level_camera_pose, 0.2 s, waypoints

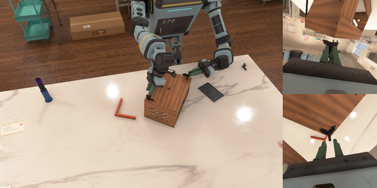R 38 852 744, -32 94 -12, 35 0 -94, 23. L 287 876 900, -94 13 -33, 33 0 -94, 10. Base. Camera 1082, -1 76 65, 100 1 0
R509713436468594488535500406023 L572719475406513467533500406010 B500500500

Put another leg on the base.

L572720475406513467533500406006
